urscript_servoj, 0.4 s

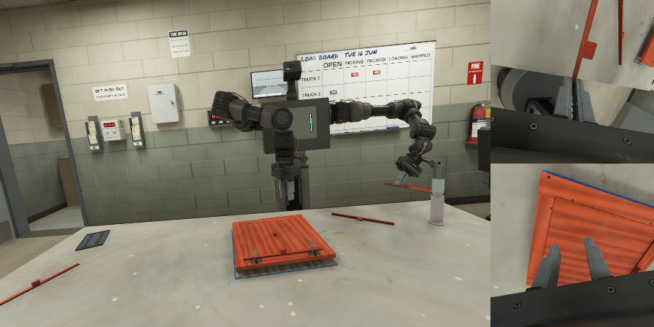R joints 101 16 -111 99 -70 7 47, 520 -129 151, 1 -1 -100, 82 58 0, 34. L joints 91 98 -122 120 -37 18 -58, 317 420 96, 23 -62 -75, 14 -74 66, 4. Torso joints 722. Base. Camera 1363 -254 428, -99 -3 -16, -1 100 -9
servoj([1.7652, 0.2810, -1.9445, 1.7254, -1.2290, 0.1307, 0.8175]) # right
rq_move(177) # right
servoj([1.5847, 1.7050, -2.1257, 2.0859, -0.6383, 0.3177, -1.0093]) # left
rq_move(246) # left
set_torso([0.722])
set_base([0.000, 0.000, 0.0000])

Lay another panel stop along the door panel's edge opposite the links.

servoj([1.4777, 1.5428, -2.2324, 2.1787, -0.2383, 0.2633, -0.8716]) # left
rq_move(255) # left
